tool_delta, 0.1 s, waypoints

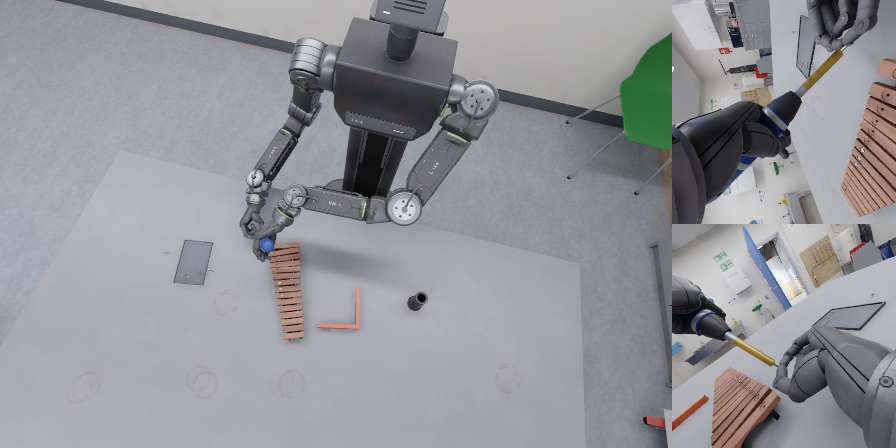R -198 1078 413, 52 24 -82, -84 -7 -55, 0, tips 15 34 91, 16 45 92, 5 37 55, -8 35 49, -18 34 45. L -151 983 321, 6 59 -80, 100 1 8, 0, tips 14 -48 101, 18 -59 103, 4 -34 103, -10 -49 102, -23 -47 90. Base. Camera 1137, 5 92 40, 100 -5 0

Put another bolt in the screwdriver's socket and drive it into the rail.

R501500500t500504498i501496498m500499501r500500500l501500501 L500500500500500500500t499489494i499503500m501505497l500499500 B500501500
